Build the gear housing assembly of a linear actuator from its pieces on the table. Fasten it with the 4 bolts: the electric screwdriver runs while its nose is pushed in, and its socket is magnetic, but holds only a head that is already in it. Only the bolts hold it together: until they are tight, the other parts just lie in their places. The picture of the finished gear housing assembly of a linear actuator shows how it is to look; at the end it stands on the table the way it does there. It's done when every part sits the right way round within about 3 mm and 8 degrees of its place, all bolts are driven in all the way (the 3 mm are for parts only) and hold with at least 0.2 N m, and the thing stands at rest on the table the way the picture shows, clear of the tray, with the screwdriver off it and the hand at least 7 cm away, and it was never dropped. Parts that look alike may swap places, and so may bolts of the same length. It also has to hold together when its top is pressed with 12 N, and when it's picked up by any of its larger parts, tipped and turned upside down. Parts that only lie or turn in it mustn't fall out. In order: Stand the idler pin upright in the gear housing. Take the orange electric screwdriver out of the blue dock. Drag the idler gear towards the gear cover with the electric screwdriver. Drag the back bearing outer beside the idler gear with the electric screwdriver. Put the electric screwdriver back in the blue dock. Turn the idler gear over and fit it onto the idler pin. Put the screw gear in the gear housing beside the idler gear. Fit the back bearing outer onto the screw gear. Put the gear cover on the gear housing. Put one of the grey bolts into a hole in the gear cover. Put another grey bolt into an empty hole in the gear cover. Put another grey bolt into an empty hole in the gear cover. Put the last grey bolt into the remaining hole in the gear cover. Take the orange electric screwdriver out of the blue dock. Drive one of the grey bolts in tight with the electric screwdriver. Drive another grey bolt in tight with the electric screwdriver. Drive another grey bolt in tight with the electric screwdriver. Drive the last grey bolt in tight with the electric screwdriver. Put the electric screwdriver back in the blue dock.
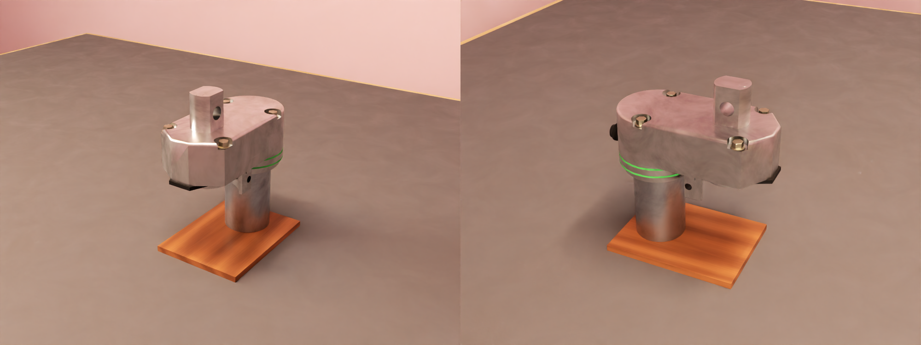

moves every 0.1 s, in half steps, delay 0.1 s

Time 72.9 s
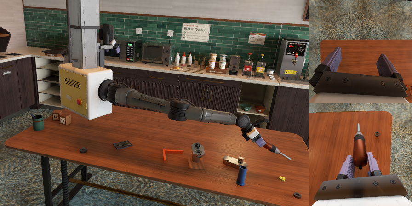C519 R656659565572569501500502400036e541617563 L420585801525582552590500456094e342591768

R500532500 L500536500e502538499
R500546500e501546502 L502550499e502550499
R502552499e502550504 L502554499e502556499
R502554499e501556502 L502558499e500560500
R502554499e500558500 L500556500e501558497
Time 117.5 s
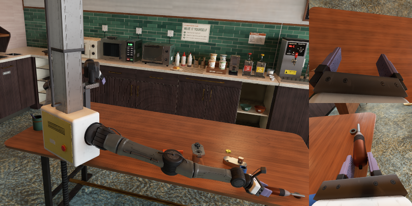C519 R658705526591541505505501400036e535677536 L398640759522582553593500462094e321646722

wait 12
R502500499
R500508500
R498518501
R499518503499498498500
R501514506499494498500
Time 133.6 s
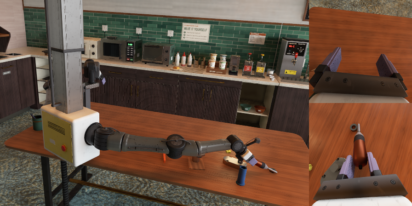C519 R654694578571568518524501403036e540667559 L398640759522582553593500462094e321646722

R500500511501490497500
R501500508500492496500
R502498506
hold
hold
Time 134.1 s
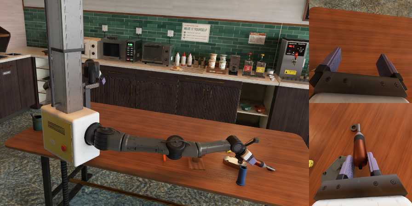C519 R654695579570567523530501405036e540668558 L398640759522582553593500462094e321646722

hold
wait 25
R503498501
R502498506500494500500
R502496510500490500500
R499496513502488499500
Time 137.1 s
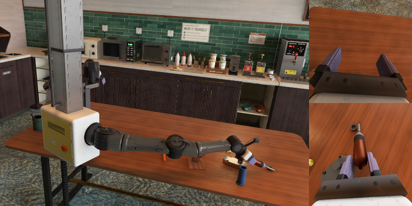C519 R654695580569568524533501405036e540668559 L398640759521582553593500462094e321646722

R498498512501490497500
R498498512501490497500
R497496512501490497500
R496496517502490499500
R495498515500490500500
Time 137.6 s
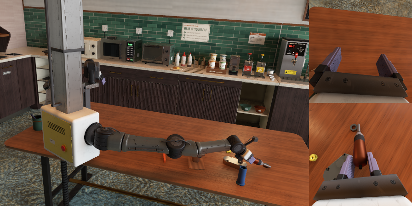C519 R653695583567567531542501409036e540668560 L398640759522582553593500462094e321646722

R496496517500490500500
R496496517500492500500
R496496517502494499500
R496496517
R498496510502498499500
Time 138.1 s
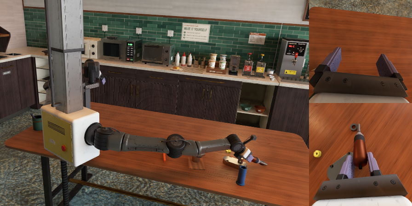C519 R651695588564568536548501412036e540668561 L398640759522582553593500462094e321646722

hold
hold
hold
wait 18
R502498499499500498500
hold
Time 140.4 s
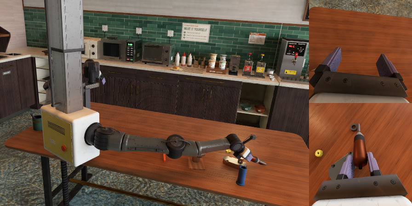C519 R651695588564568536548502412036e540668560 L398640759522582553593500462094e321646722

hold
hold
R504496500
R503496503
R500492511500498500500
R499490518
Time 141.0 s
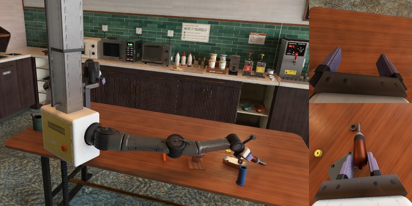C519 R651695588564568536548501412036e540668561 L398640759522582553593500462094e321646722

R496488526499496503500
R492490527500496504500
R489490526500496504500
R490488524499498503500
R490488524497496503500
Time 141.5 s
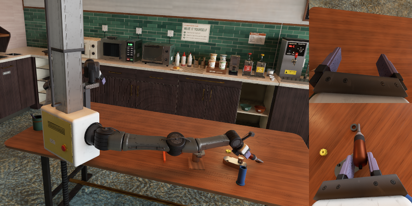C519 R649693594560571536550501413036e540666564 L398640759521582553593500462094e321646722

R491488525497496503500
R491490530499496503500
R492492527501496502500
R493492520501496502500
R497494512501496502500
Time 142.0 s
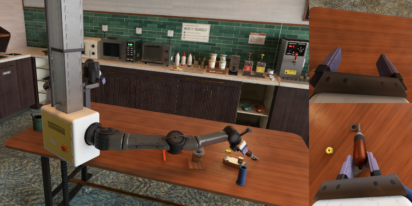C519 R646691601557574536552501415036e540665566 L398640759521582553593500462094e321646722

R499496509
R502496504500498500500
hold
hold
R502498499
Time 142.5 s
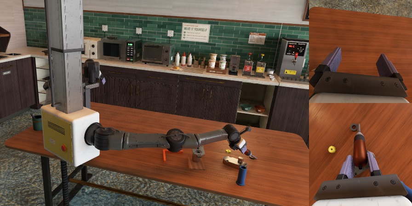C519 R645690603555576536554501416036e540664569 L398640759521582553593500462094e321646722

hold
hold
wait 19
R503498501
R502498506501496497500
R499500509503490497500
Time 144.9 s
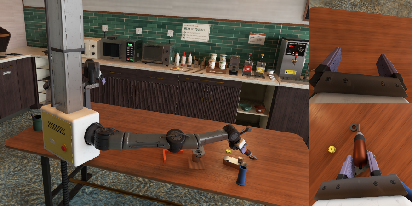C519 R645690603555576536554501416036e540664569 L398640759522582553593500462094e321646722

R498500510503486497500
R494502507503486497500
R492502508503486497500
R492502506503488497500
R491502508503488497500
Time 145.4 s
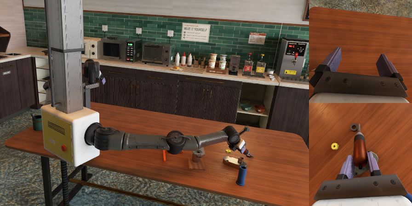C519 R644691605552574544563501423036e540666567 L398640759522582553592500462094e321646722

R491502508504488498500
R490500513504488498500
R491498515501490497500
R490498513502492499500
R491498510503492501500
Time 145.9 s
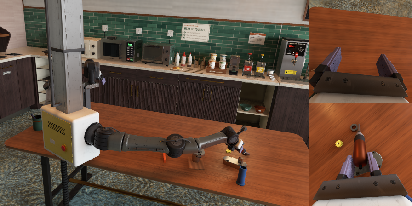C519 R641692608549572549570501429036e540668563 L398640759522582553593500462094e321646722

hold
hold
hold
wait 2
R502498499501502497500
hold
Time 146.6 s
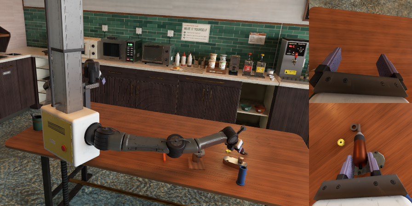C519 R640692609547572551572502430036e540669562 L398640759522582553593500462094e321646722

hold
hold
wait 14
R501496502
R499496507502498499500
R495498513502494499500
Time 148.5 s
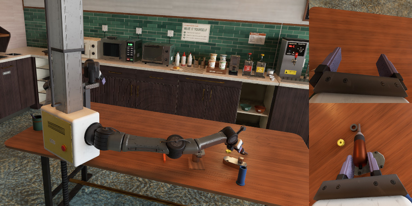C519 R640692609548572550571502430036e540669562 L398640759522582553593500462094e321646722

R491498515502492499500
R488498514500492500500
R487498510501492497500
R487498510502488499500
R491496508503486501500
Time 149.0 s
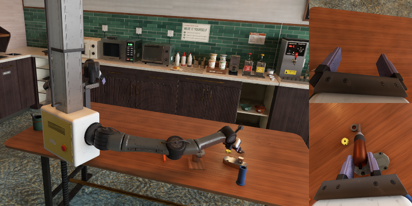C519 R637692612544572553576501435036e540670560 L398640759522582553592500462094e321646722

R491494510501486502500
R494494511499488498500
R495496513499488498500
R496496510501488502500
R497494508499490503500
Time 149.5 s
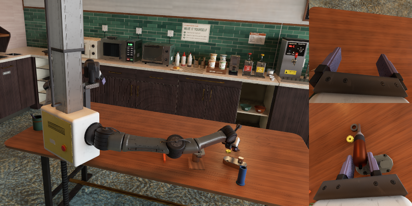C519 R635692615537573557583501444036e540669562 L398640759522582553593500462094e321646722

hold
R501496502
hold
hold
hold
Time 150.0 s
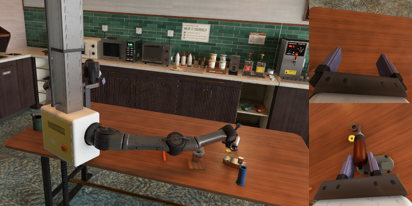C519 R635691615534574558585502447036e540667566 L398640759521582553593500462094e321646722

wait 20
R499498503502496499500
R497498508502492499500
R491496510502490499500
R488496507502488499500
R486498504502486499500
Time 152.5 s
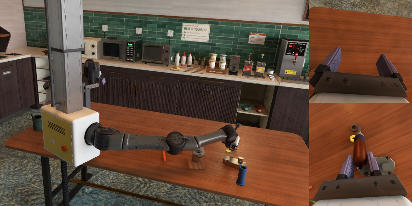C519 R634691616532574559587502451036e540667567 L398640759522582553593500462094e321646722

R487498505502488499500
R488498507502488499500
R490498507500488500500
R491496508500488500500
R489496509501486502500
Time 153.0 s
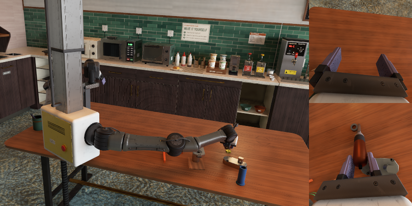C519 R630691618526574562592501460036e540668566 L398640759522582553593500462094e321646722

R489494509502488499500
R489494509500488500500
R490496507500488500500
R489494509501486502500
R492496508500488500500
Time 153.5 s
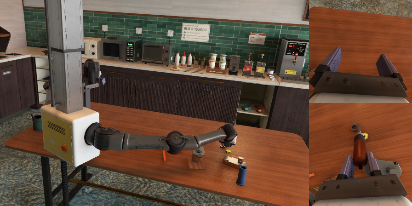C519 R627691620518574564596502471036e540667568 L398640759522582553593500462094e321646722

R493496509500490500500
R495496504500492500500
hold
hold
hold
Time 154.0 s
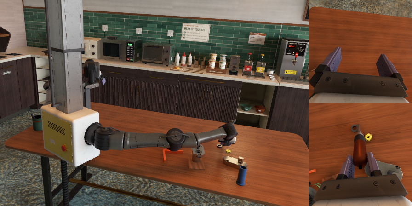C519 R626690621513575565598502479036e540664572 L398640759522582553593500462094e321646722

hold
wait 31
R501496502
R502486499
R501476497
R501472497
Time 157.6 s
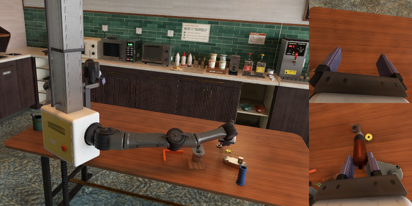C519 R626689621513575565598502479036e540664573 L398640759522582553593500462094e321646722

R501478497
R502486499
hold
hold
R502498499
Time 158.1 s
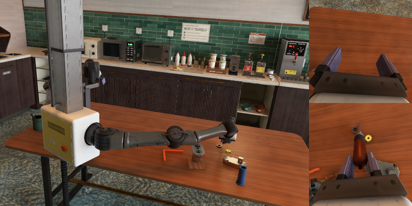C519 R626685621513575565598502479036e540661573 L398640759522582553593500462094e321646722

hold
hold
R502492499 L502494499
R502482499 L500484500e500484500
R501468502 L500472500e498470501
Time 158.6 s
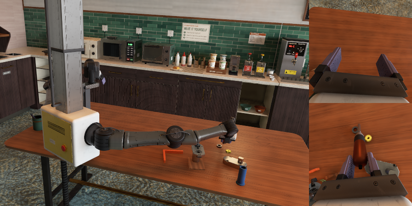C519 R626685621513575565598502479036e540661573 L398640759521582553592500462094e322646722

R503458501 L501462502e498460501
R503452501 L503456501e500454500
R503444501e500448504 L502446499e500446500
R500436500e501440502 L502438499e500438500
R502430499e500434500 L500432500e500432500
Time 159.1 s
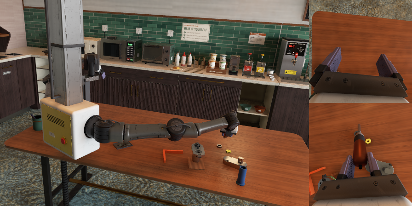C519 R626672621513575565598502479036e540650574 L398627759522582553592500462094e321635722

R502424499e501428497 L501428502e498428501
R502422499e501426497 L500426500e497424503
R502424499e501426497 L500426500e498424505
R503426501e504428498 L500428500e497426508
R503428501e504430498 L502432499e496428510
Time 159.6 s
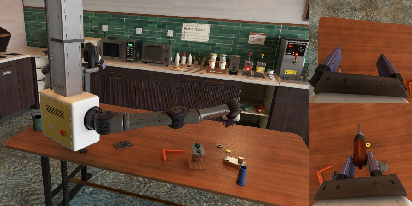C519 R625653621514575565598501478036e539631574 L398608759521582553593500462094e322616720

R504434500e506436498 L502436499e495432513
R504442500e507444495 L501444502e494438516
R504450500501500502500e507452495 L500452500e493446518
R503458501e508460494 L500462500e493456518
R504470500e507470495 L500474500e493468518
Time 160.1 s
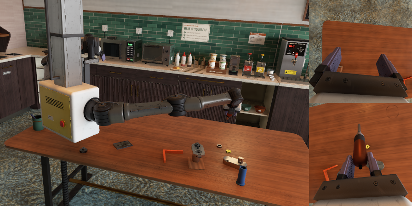C519 R625638621514575565597501477036e539615574 L398593759522582553592500462094e322600720

R504482500e507482497 L500484500e494480516
Re506494498 Le495490515
R502498499e505502496
Re503506497
Re501504497
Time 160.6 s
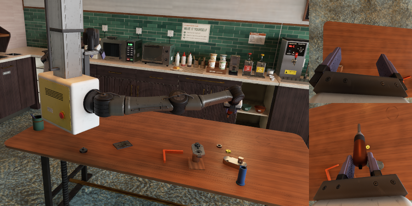C519 R626636621513575564598502478036e540611574 L398591759521582553593500462094e321596721

Re502498499
Re501498497
B503501500
B511504500
B525510500
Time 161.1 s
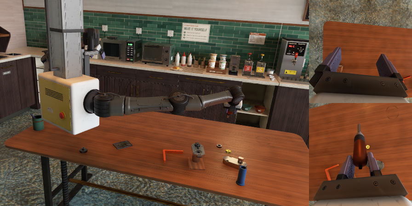C519 R626636621513575564598502478036e540611574 L398591759521582553593500462094e322596722

B539515500
L504494509 B549519500
B553521500
B554521500
B549519500
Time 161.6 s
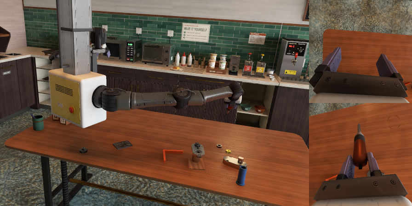C519 R632635645513575565598502478036e546611595 L405590783522582553593500462094e327596743

B539516499
B526510499
B512504500
hold
hold
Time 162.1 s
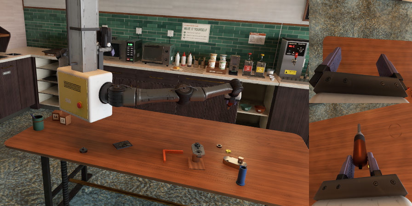C519 R637635661513575565597502478036e551611613 L410590799522582553592500462094e333596761

hold
hold
hold
hold
hold
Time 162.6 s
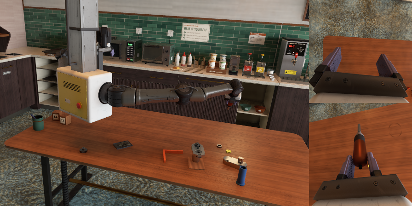C519 R637635660513575565597502478036e551611613 L409590798522582553592500462094e333596761

hold
hold
hold
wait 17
R499498498
R493496488498496496500
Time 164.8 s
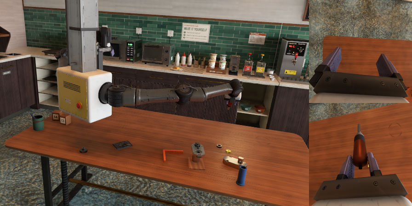C519 R637635660513575565597502478036e551611613 L409590798522582553592500462094e333596761

R485494469494492492500
R471490447490488487500
R458490431487484484500
R449488420483480481500
R445488412478474479500
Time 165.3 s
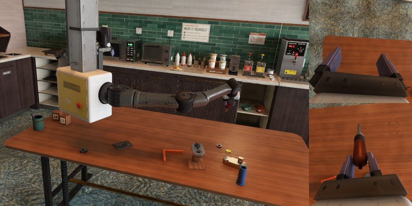C519 R631634651515579559599492486036e550617591 L409590799522582553592500462094e333596761

R448486407475472478500
R452488403475470478500
R460488400474466479500
R467488397470464480500
R479488394470462480500
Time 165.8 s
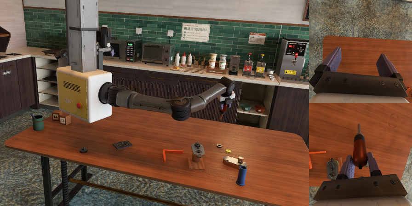C519 R618632626518588544595473516036e542616565 L409590798522582553592500462094e333596761

R490490394470462480500
R502492393469460483500
R512492395468460485500
R525492396468460485500
R532490397469460487500
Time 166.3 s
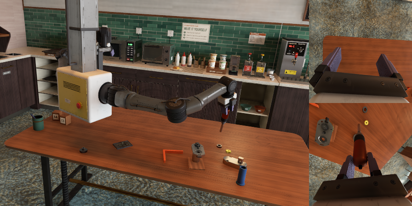C519 R616630599520595524577470556036e536614554 L409590798522582553592500462094e333596761

R542488400468462492500
R550488403469462494500
R559494408472464495500
R558500412472466496500
R548512428478472499500
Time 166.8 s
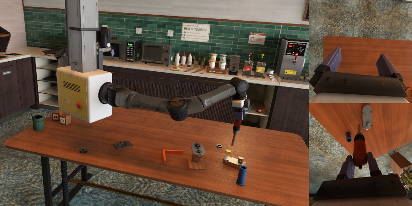C519 R627628573523597504549484586036e541613561 L409590799522582553592500462094e333596761

R537520445482478499500
R530528457485482500500
R520536470486484502500
R511540485487488501500
R503536492
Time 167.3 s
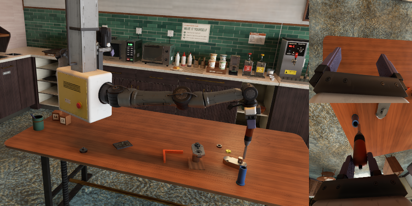C519 R637634559524597494531499595036e547606578 L409590799522582553592500462094e333596761

R500526496
hold
R503500501
hold
hold
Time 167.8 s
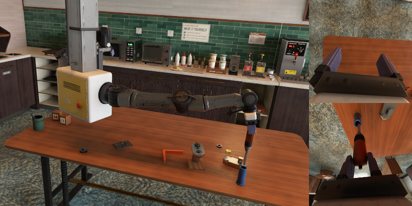C519 R637640558524597491529501596036e547610576 L409590799522582553592500462094e333596761

hold
hold
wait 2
R500498500498500501500
hold
hold
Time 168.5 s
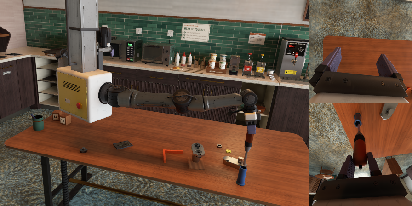C519 R637640557524597491529502596036e547610576 L409590799522582553592500462094e333596761

hold
hold
hold
R500496500
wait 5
R500500500
R498508496
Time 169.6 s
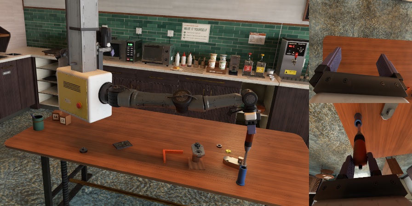C519 R637640558524597490529502596036e547610576 L409590799522582553592500462094e333596761

R496518495497500499500
R497526497
R497534499
R500540500
R500544500
